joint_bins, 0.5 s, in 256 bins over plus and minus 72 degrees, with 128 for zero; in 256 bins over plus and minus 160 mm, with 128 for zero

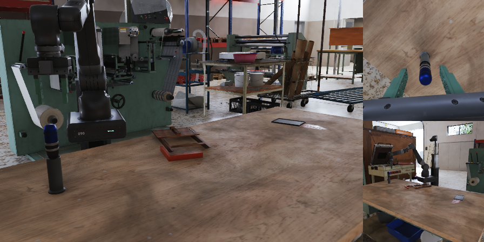R joints 7 42 61 0 77 5, 638 -141 262, -1 0 -100, 22 98 0, 58. Torso joints 439. Base. Camera 1676 -72 420, -93 29 -23, 30 95 -1

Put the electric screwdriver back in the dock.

done
